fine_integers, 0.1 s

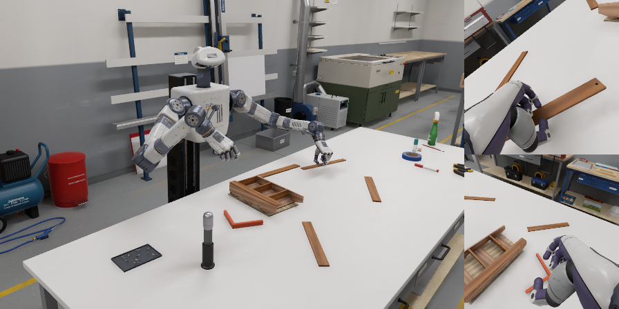R 523 -317 271, -17 42 -89, 98 17 -11, 23, tips 17 21 106, 17 73 108, 6 44 74, -10 41 66, -21 40 59. L 534 421 46, -2 -17 -98, -96 29 -3, 11, tips 17 -29 106, 18 -65 107, 6 -45 63, -10 -43 56, -22 -41 51. Base. Camera 1551 -1438 815, -63 70 -33, 74 67 3
52304,-31670,27088,-17738,-20457,-2983,2288,1653,2056,10616,1673,7316,10752,627,4371,7397,-1005,4064,6592,-2097,3954,5908,53439,42074,4586,17896,-24273,1961,1138,1698,-2870,10644,1751,-6541,10689,622,-4475,6316,-1045,-4292,5602,-2196,-4146,5108,0,0,0

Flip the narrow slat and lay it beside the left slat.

53204,-30857,27515,-17437,-18517,-3992,2287,1652,2050,10615,1676,7323,10749,628,4373,7407,-1007,4066,6599,-2088,3954,5912,53480,42085,7830,17878,-24256,1978,0,1857,-4482,9832,2003,-5005,9922,623,-4446,6378,-1066,-4316,5570,-2138,-4102,5179,0,-4,-1
